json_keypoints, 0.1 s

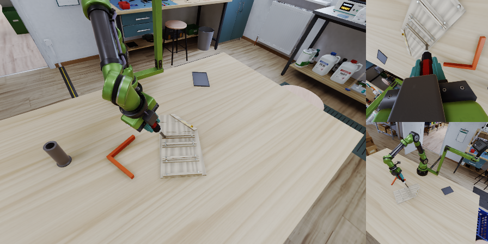R 370 -46 163, -15 39 -91, 31 -85 -42, 28. Camera 703 -203 584, -50 44 -74, 59 80 8
{"arm": {"points": [387.6, -92.8, 272.1, 362.2, -25.1, 173.4, 377.1, -66.4, 153.0]}}

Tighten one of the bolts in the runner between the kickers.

{"arm": {"points": [386.1, -81.7, 288.9, 367.3, -31.5, 181.1, 373.6, -49.0, 173.7]}}
